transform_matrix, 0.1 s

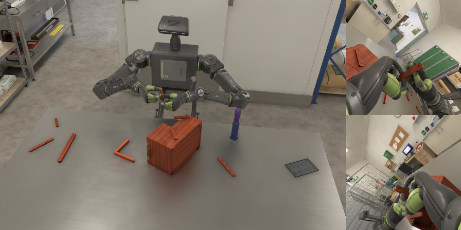R 491 -3 1106, 0 100 1, 100 0 0, 4, tips 17 33 106, 19 61 107, 6 45 63, -10 43 56, -22 41 51. L 492 -22 1068, 0 -100 -1, -100 0 1, 6, tips 17 -32 105, 18 -62 106, 7 -44 69, -10 -40 62, -20 -39 56. Base. Camera 1970 233 2090, -79 -10 -60, -13 99 1
right matrix: 0.001 1.000 0.002 0.491 -0.007 -0.002 1.000 -0.003 1.000 -0.001 0.007 1.106; gripper: 0.004; thumb: 0.017 0.033 0.106; index: 0.019 0.061 0.107; middle: 0.006 0.045 0.063; ring: -0.010 0.043 0.056; little: -0.022 0.041 0.051
left matrix: 0.005 -1.000 0.002 0.492 -0.015 -0.002 -1.000 -0.022 1.000 0.005 -0.015 1.068; gripper: 0.006; thumb: 0.017 -0.032 0.105; index: 0.018 -0.062 0.106; middle: 0.007 -0.044 0.069; ring: -0.010 -0.040 0.062; little: -0.020 -0.039 0.056
base: 0.000 0.000 0.000

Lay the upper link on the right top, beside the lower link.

right gripper: 0.000; thumb: 0.019 0.038 0.104; index: 0.020 0.055 0.103; little: -0.021 0.041 0.051
left gripper: 0.004; thumb: 0.018 -0.033 0.105; index: 0.018 -0.060 0.106; middle: 0.007 -0.044 0.066; ring: -0.010 -0.040 0.059; little: -0.020 -0.039 0.054
